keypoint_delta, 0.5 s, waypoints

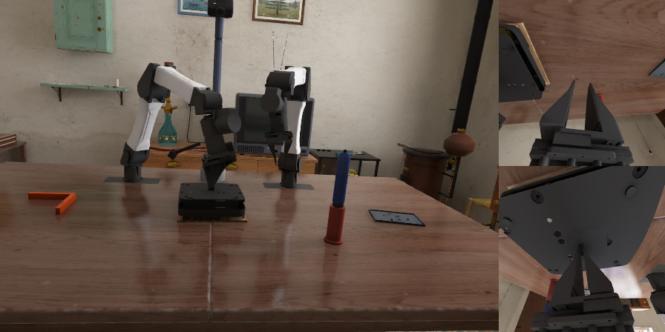R -98 305 1008, 28 96 -3, -14 7 99, 7. L 114 235 1077, 11 97 -20, 99 -13 -7, 24. Camera 386, 2 23 97, 100 -7 0

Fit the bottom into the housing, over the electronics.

R498506499500500508502499494 L500500500
